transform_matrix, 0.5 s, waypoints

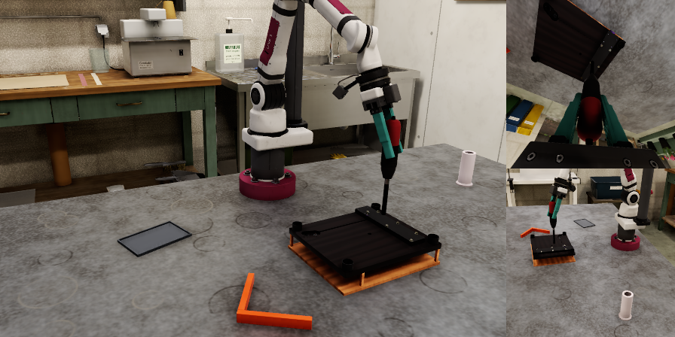R 428 100 238, 33 18 -93, -48 88 0, 34. Camera 1182 -538 537, -87 36 -34, 38 92 0
matrix: -0.814 -0.476 0.333 0.428 -0.442 0.879 0.178 0.100 -0.378 -0.002 -0.926 0.238; gripper: 0.034

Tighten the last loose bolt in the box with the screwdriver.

matrix: -0.815 -0.477 0.329 0.377 -0.442 0.879 0.178 0.096 -0.374 -0.001 -0.927 0.235; gripper: 0.000
